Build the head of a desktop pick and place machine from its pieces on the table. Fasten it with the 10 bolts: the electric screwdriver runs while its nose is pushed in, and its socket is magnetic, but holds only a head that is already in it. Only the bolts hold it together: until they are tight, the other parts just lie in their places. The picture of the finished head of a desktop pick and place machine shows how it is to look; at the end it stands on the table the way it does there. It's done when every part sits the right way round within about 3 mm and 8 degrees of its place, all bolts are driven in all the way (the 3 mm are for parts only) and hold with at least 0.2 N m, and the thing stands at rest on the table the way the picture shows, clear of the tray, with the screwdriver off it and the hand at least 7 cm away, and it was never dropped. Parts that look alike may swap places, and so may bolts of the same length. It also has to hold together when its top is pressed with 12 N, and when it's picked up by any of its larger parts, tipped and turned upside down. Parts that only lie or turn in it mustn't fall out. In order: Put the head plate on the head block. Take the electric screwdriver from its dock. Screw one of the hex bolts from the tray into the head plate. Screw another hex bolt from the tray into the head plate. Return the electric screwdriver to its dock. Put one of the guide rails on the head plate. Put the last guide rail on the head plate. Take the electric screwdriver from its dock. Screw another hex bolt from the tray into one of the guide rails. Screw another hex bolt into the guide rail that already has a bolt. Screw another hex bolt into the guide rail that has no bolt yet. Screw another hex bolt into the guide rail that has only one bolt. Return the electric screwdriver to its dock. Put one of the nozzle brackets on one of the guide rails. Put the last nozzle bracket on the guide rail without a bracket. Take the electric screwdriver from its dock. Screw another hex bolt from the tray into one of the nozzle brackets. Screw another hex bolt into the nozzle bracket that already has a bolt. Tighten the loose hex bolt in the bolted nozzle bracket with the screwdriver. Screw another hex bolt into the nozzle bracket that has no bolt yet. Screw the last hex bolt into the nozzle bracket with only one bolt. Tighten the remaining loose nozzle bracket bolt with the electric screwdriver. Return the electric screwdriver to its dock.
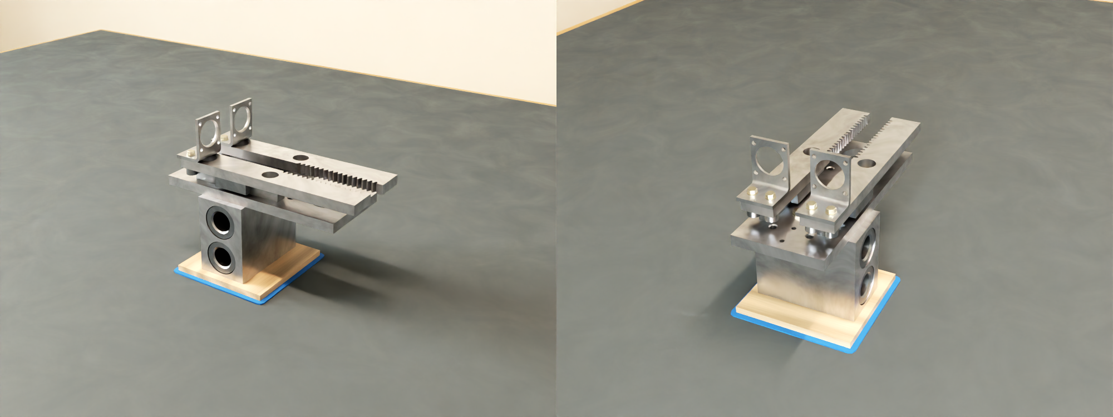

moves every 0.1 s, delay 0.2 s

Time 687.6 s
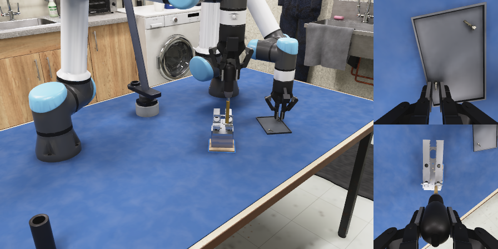C526 R534579498499600503600501494035 L594641556500600500400500508010

L500497500
L500493501
L499488502
L497486502
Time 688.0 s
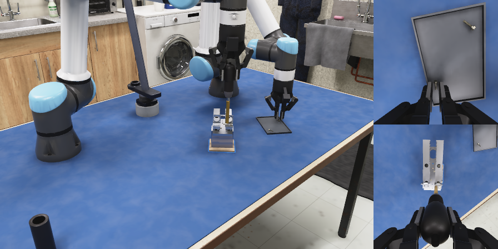C526 R534579498499600503600501494035 L594640556500600500400500508010

L497485503
L497488504
L498492503500499500500
L499495501
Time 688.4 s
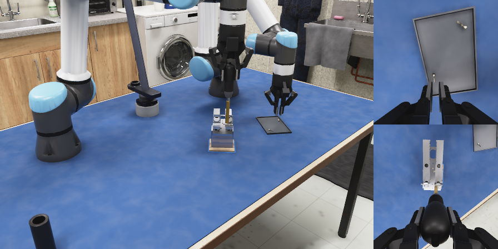C526 R534579498499600503600501494035 L593634557500600500400500508010

hold
hold
hold
hold
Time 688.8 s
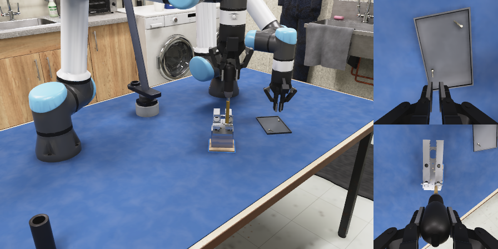C526 R534579498499600503600501494035 L592632558500600500400500507010

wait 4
R501499500
R502500500500500501500
hold
R500500500
R500501500
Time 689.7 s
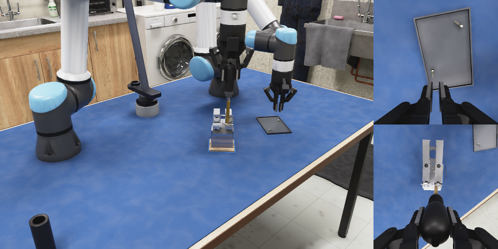C526 R534579498498600503600502494035 L592632558500600500400500507010

hold
R500501500
hold
hold
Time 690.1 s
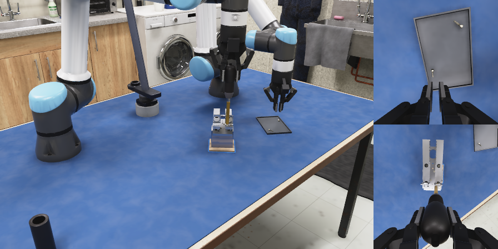C526 R534580498498600503600502494035 L592632558500600500400500507010

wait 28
R500501500
R500502500
R500504500
hold
R500504500
hold
hold
